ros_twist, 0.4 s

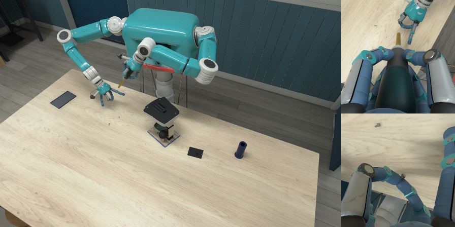R 333 -234 81, -1 46 -89, -91 -37 -18, 0, tips 0 -5 110, 78 0 121, 0 6 110, -80 0 120. L 377 -66 355, 1 -57 -82, -34 -77 54, 22, tips 0 17 123, 16 0 123, 0 -19 122, -18 0 122. Base. Camera 1212 430 1079, -64 -21 -74, -29 96 -1

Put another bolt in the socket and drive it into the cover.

right_twist: {linear: {x: 0.022, y: 0.007, z: 0.024}, angular: {x: 0.25, y: 0.93, z: -1.54}}
right_gripper: {position: 0.000}
right_thumb: {thumb_x: 0.000, thumb_y: 0.000, thumb_z: 0.000}
right_index: {index_x: 0.000, index_y: 0.000, index_z: 0.000}
right_middle: {middle_x: 0.000, middle_y: 0.000, middle_z: 0.000}
right_ring: {ring_x: 0.000, ring_y: 0.000, ring_z: 0.000}
left_twist: {linear: {x: 0.000, y: 0.000, z: 0.000}, angular: {x: 0.00, y: 0.00, z: 0.00}}
left_gripper: {position: 0.008}
left_thumb: {thumb_x: 0.000, thumb_y: 0.000, thumb_z: 0.000}
left_index: {index_x: 0.000, index_y: 0.000, index_z: 0.000}
left_middle: {middle_x: 0.000, middle_y: 0.000, middle_z: 0.000}
left_ring: {ring_x: 0.000, ring_y: 0.000, ring_z: 0.000}
cmd_vel: {linear: {x: 0.000, y: 0.000}, angular: {z: 0.000}}
